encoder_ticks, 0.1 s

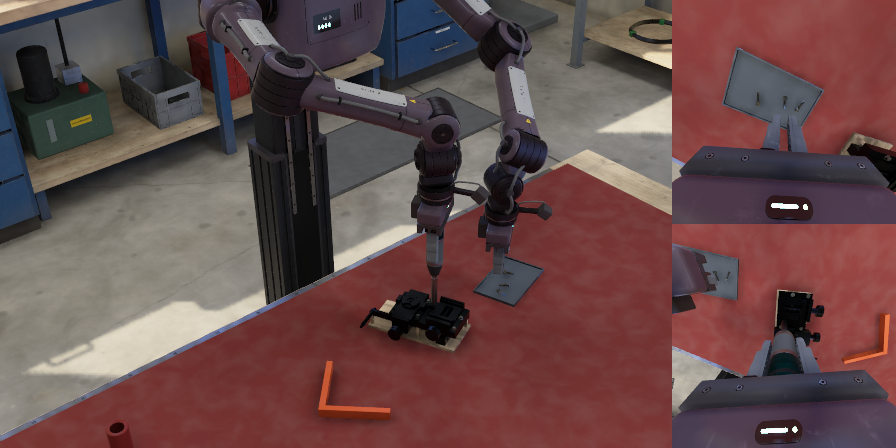R joints 82 16 -107 77 -70 -4 -64, 500 -60 186, 0 0 -100, 57 -82 1, 34. L joints 50 21 -76 59 -67 -30 -24, 495 125 56, 0 0 -100, 62 -79 0, 9. Torso joints 878. Base. Camera 1619 -1061 1263, -68 47 -56, 59 80 -5
2980,2228,832,2920,1256,2003,1325,34,2619,2281,1182,2717,1285,1709,1772,9,878,0,0,2048

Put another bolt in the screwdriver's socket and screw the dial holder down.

2970,2229,828,2916,1269,1998,1321,0,2620,2281,1181,2715,1285,1710,1769,10,878,0,0,2048
